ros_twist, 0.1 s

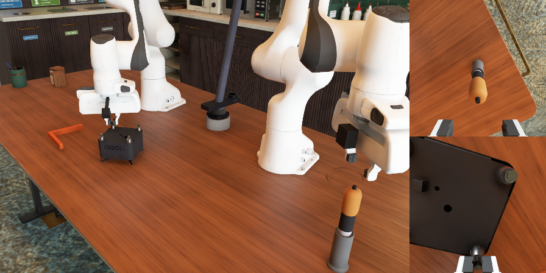R 422 -92 869, 0 1 -100, 80 -59 -1, 9. L 332 728 1018, 0 0 -100, 53 85 0, 54. Camera 975 979 1368, -61 -66 -43, -74 67 1

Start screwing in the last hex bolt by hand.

right_twist: {linear: {x: 0.003, y: -0.005, z: -0.001}, angular: {x: 0.02, y: 0.01, z: -1.45}}
right_gripper: {position: 0.008}
left_twist: {linear: {x: 0.000, y: 0.000, z: 0.000}, angular: {x: 0.00, y: 0.00, z: 0.00}}
left_gripper: {position: 0.054}
